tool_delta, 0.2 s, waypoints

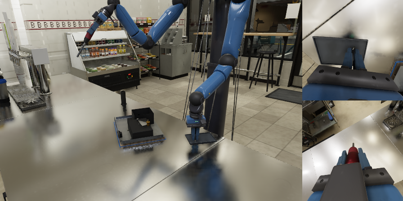R -358 29 1258, -63 71 -32, -39 7 92, 36. L 224 580 972, 1 100 0, -100 1 0, 10. Base. Camera 597, -1 35 94, 100 3 0

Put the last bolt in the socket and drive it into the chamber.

R500500498500500500465 L499500503500500501500 B500500500
